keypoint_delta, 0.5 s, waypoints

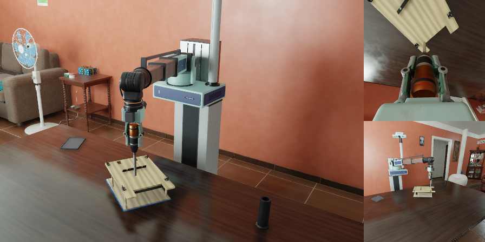R -164 519 1176, 1 100 -3, 97 -1 -22, 34. Base. Camera 792, 1 35 94, 100 -3 0

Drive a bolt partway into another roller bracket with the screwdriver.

R466501483541500501459500493
